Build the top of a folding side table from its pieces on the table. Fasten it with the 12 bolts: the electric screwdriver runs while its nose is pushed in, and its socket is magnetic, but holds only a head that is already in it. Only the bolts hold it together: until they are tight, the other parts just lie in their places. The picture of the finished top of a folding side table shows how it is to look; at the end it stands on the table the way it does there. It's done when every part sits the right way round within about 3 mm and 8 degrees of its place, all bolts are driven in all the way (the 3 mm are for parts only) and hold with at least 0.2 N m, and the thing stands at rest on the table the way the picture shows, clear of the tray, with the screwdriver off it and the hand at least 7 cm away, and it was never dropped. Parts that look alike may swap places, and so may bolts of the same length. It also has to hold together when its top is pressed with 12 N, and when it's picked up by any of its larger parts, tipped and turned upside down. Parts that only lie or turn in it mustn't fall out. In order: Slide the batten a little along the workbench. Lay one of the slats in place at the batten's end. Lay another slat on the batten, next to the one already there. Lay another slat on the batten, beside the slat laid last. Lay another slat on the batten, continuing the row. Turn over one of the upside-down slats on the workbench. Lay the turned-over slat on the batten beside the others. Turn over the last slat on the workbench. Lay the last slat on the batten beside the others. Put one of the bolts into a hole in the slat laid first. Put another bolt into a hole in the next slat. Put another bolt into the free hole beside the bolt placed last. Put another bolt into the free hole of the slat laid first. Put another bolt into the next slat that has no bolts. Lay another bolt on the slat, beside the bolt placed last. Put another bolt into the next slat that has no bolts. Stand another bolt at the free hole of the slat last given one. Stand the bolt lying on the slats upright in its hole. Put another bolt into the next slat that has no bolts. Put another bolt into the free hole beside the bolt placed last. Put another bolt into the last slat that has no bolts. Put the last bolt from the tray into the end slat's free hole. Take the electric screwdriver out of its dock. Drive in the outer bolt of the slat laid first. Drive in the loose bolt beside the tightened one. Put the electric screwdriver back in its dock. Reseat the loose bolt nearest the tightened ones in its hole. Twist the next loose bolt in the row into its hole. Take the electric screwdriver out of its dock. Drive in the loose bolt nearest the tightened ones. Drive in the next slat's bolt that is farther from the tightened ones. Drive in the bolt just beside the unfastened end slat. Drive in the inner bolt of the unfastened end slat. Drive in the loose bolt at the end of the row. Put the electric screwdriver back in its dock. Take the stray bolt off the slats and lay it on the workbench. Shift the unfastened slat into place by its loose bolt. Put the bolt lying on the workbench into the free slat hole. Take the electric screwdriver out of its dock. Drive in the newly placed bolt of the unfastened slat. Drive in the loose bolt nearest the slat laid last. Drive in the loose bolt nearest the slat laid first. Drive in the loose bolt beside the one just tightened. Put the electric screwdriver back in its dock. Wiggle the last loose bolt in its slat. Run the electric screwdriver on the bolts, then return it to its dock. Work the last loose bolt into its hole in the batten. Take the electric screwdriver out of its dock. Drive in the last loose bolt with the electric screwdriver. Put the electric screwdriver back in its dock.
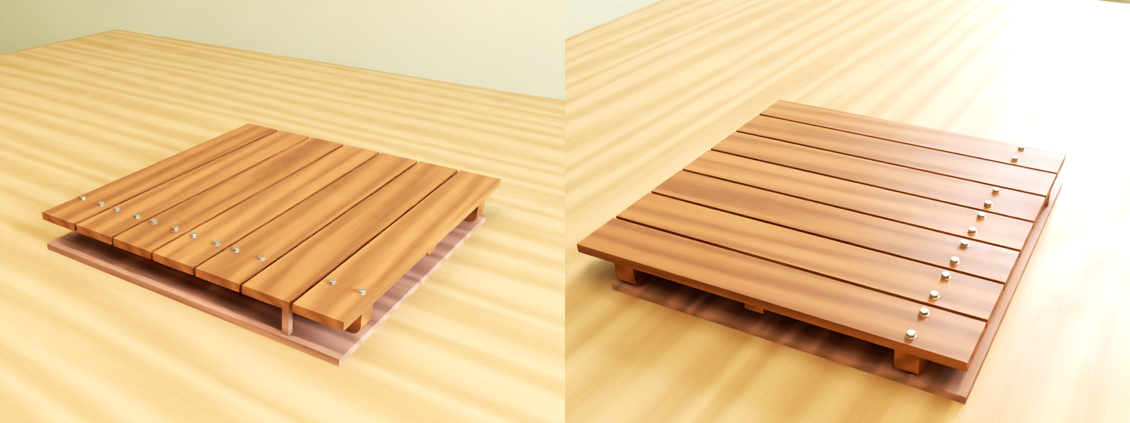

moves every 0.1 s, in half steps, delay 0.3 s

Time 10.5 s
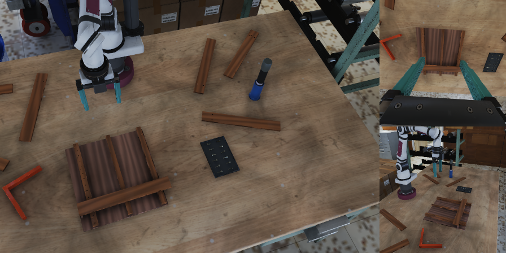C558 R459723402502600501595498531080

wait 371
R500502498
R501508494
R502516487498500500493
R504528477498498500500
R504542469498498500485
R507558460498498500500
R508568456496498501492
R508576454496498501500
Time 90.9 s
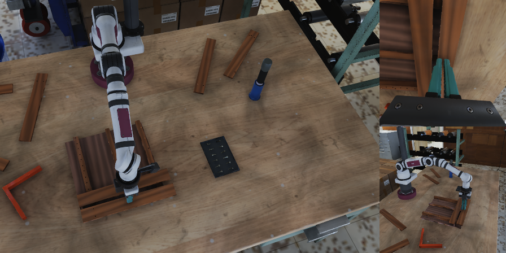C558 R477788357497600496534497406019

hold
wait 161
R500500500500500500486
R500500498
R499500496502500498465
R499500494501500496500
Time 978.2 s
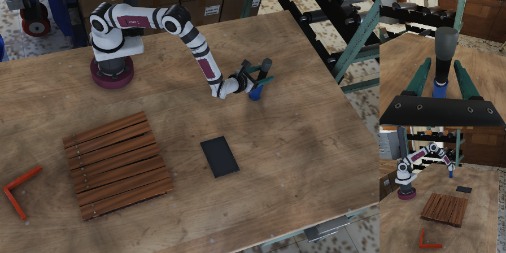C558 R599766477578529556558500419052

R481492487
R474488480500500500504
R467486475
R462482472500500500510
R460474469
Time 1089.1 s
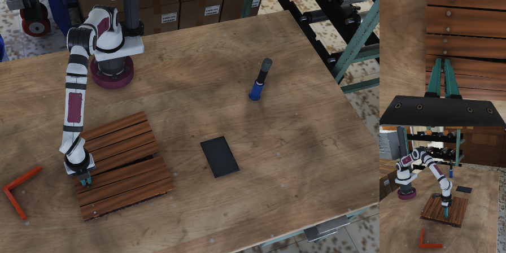C558 R442790370502600501595498531006

R500500500500536500500
R500500500500536498500
R500500500500518500500
R500500500500488500500
R500500500500468500500
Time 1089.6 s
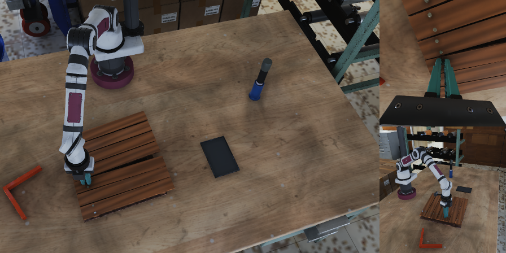C558 R442790370502600500600498497007

R500500500500464500500
R500500502500462500500
R500500502500462500500
R500500500500472500500
hold
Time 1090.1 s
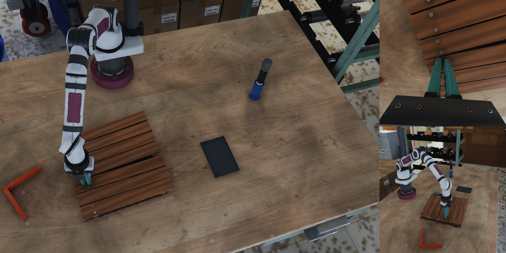C558 R442790370502600501599498514007

hold
hold
hold
hold
hold
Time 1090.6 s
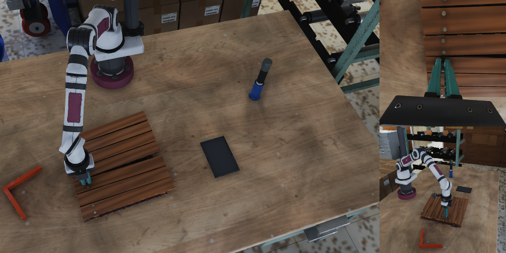C558 R442790370502600501596498529006

hold
hold
hold
hold
hold
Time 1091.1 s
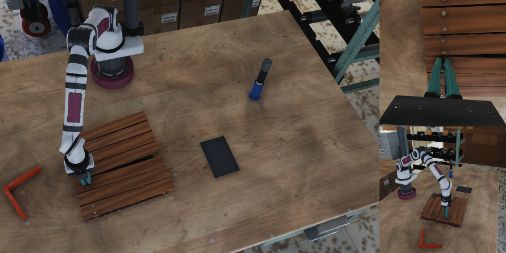C558 R442790370502600501596498529006

hold
R500500500500498500500
R500500500500486500500
R500500502502472500500
R500500500500464500500
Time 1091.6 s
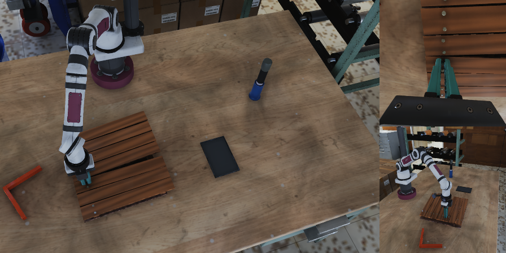C558 R442790370502600501596498530007

R500500500500464500500
R500500500500464500500
R500500500500464500500
R500500500500462500500
R500498500500466500500
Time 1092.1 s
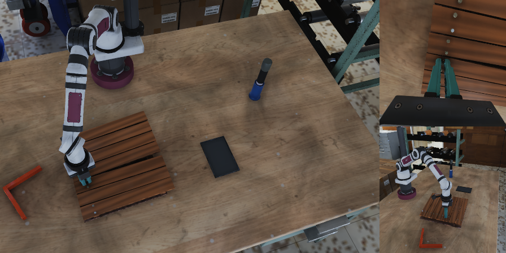C558 R442790370502600501584498555007

R500500500500492500500
R500500500500520500500
R500500500500534500500
R500500500500538500500
R500500500500538500500
